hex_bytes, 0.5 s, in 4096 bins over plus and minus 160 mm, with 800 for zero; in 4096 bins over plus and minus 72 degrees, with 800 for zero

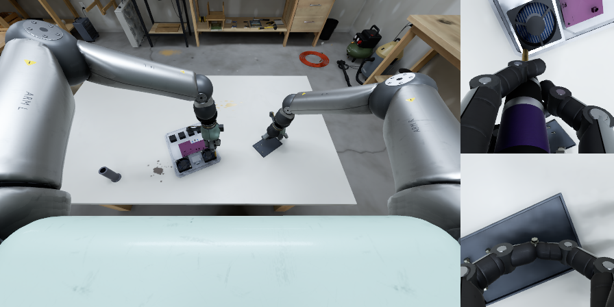R 229 713 508, 0 98 22, 95 -6 29, 0, tips 0 -9 128, 23 89 140, 0 5 130, -23 88 140. L -76 599 402, 4 100 7, 1 -7 100, 24, tips 0 9 144, 23 -1 147, 0 -33 146, -23 10 140. Base. Head 0 60. Camera 746, 0 87 50, 100 0 0

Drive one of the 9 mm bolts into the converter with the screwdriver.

80D8007CE800800800FFF8008008008007CE82280080080080079C835800800800800800800ED4800800800800800800800800800800800800800800800800800
